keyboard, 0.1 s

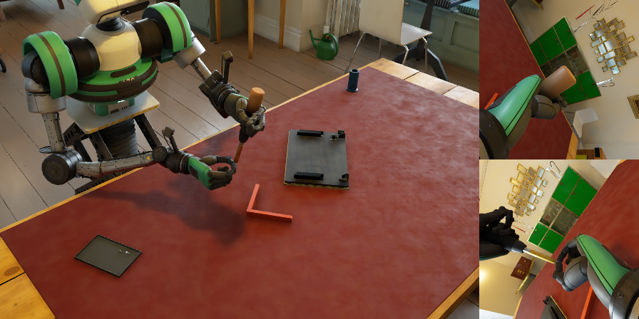R -7 790 1090, 98 -8 17, 18 8 -98, 0, tips 18 39 106, 19 51 108, 7 43 70, -10 41 62, -22 40 56. L 25 624 1025, -3 0 -100, -97 -25 3, 0, tips 14 -49 121, 23 -43 123, 5 -47 123, -9 -33 64, -21 -36 65. Base. Camera 1720, 0 58 82, 100 0 0

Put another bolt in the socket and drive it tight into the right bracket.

L> index 0 2 -1
